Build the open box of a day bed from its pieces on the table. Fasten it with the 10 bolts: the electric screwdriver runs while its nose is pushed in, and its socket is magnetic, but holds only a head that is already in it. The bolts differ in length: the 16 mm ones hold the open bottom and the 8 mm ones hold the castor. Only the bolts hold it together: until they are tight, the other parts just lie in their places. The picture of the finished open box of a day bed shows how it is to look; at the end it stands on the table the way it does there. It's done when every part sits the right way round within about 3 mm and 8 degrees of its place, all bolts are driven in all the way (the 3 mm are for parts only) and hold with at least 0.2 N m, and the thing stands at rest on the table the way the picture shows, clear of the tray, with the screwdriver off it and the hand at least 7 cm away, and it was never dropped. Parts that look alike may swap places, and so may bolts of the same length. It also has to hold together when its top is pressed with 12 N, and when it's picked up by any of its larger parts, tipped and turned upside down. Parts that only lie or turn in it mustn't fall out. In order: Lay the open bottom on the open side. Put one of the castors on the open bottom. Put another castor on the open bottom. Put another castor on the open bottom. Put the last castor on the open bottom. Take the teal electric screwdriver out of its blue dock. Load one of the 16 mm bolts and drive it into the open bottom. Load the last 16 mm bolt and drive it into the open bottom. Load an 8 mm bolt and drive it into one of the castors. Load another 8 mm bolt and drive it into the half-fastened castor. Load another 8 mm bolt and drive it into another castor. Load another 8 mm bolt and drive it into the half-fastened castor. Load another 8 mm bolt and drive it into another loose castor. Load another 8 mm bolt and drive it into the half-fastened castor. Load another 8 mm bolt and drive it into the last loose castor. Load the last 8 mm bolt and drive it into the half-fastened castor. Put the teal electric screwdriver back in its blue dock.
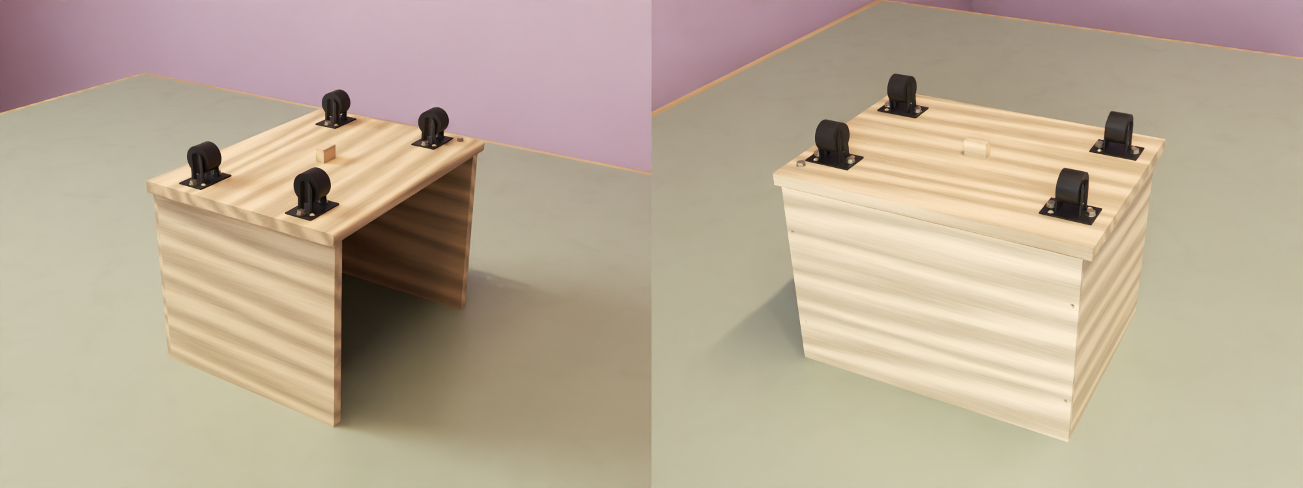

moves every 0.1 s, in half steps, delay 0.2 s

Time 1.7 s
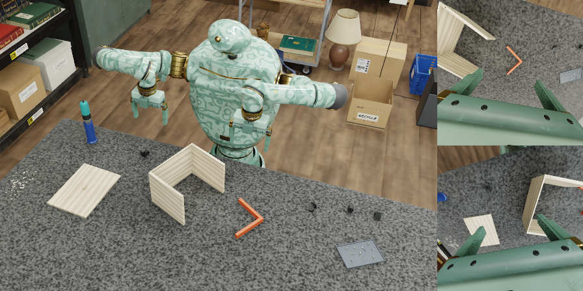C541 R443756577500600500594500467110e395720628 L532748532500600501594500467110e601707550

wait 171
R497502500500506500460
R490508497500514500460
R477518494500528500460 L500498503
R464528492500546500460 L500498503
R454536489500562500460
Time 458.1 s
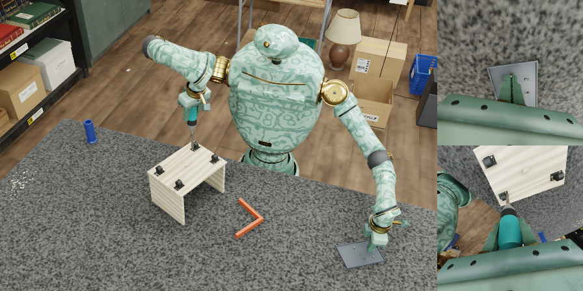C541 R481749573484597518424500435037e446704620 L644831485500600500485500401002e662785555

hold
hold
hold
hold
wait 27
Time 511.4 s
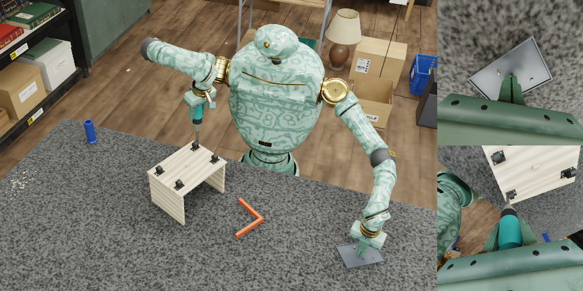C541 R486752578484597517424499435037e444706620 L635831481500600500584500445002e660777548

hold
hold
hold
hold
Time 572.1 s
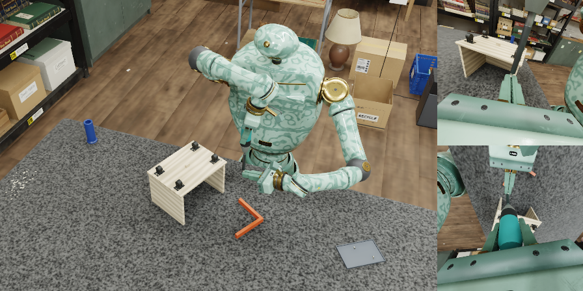C541 R527744537477597504484500401037e491696588 L529785537416524548549500587002e638787545

R505498506
R501498508500514500500
R499498504501534498500
R500500503501548498500e503514490
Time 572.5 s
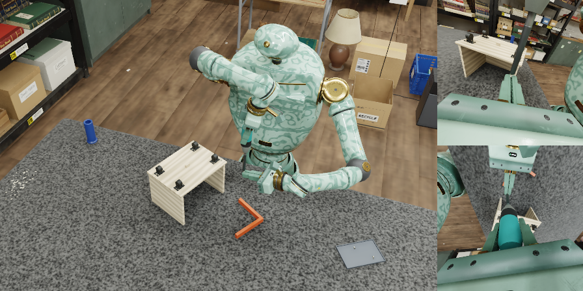C541 R528744538476597504480499402037e492696587 L529785537416524548549500587002e638787545

R502500504500556500500
R503500507500562500500
R503498507500568500500
R504500505500572500500
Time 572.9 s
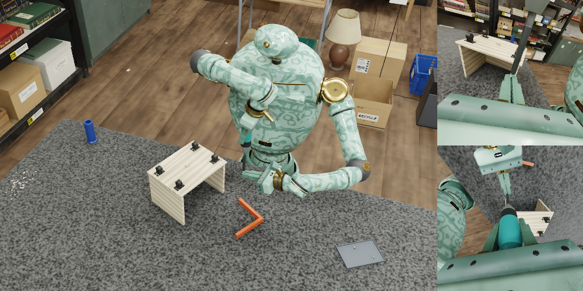C541 R528744538480597512449500414037e492698586 L529785536416524548549500587002e638787544

R505500504500574500500
R506500505500572500500
R506500505500570500500
R505500504500566500500
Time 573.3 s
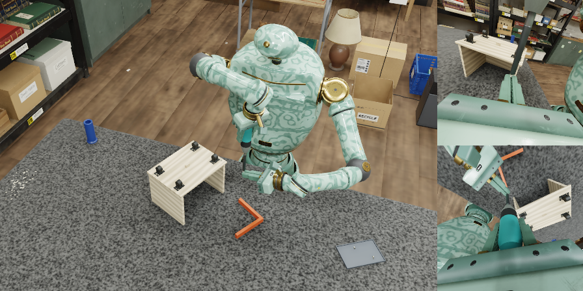C541 R529744538490597521410500457037e491702584 L529786536416524548549500587002e638787544

R503500502500560500500
R503500502500552500500
R505500504500542500500
R503500502500530500500
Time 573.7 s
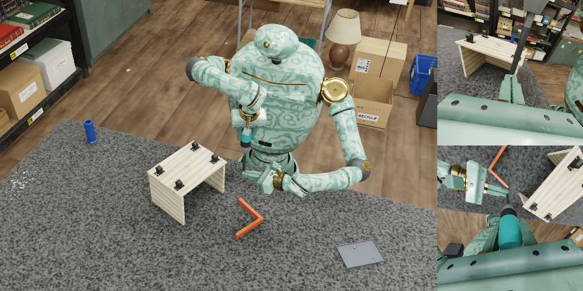C541 R530744539499597523400500496037e489704583 L529786537416524548549500587002e638787544

R502500501503518500500
R502500501503510500500
R502498504500504500500
R502498504
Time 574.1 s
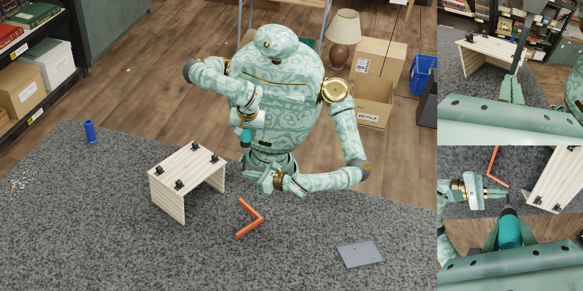C541 R531744538504597524401500516037e486706583 L529786537416524548549500587001e638787544

hold
hold
hold
hold
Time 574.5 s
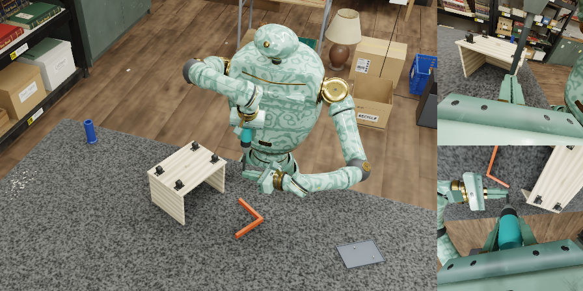C541 R531744539503597523401500516037e486706583 L529785537416524548549500587002e638787544

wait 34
R500496503
R499494502501486498500
R498496503500468500500
R498496503500460500500
R498498503500458500500
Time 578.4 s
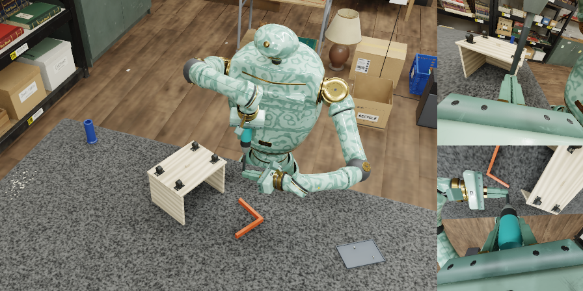C541 R530744539501597523400500505037e487705583 L529785537416524548549500587002e638787544

R499496502500472500500
R499498502502488501500
hold
R500498503500500500500
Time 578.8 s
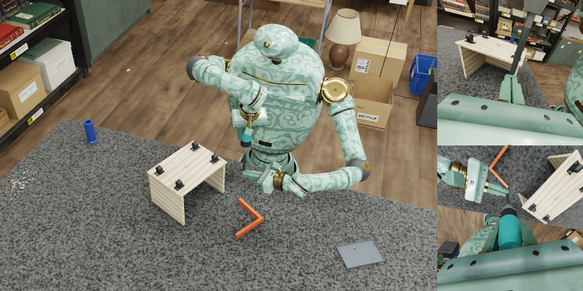C541 R530744539496597523401500485037e489703583 L529785537416524548549500587002e638787544

hold
hold
hold
hold
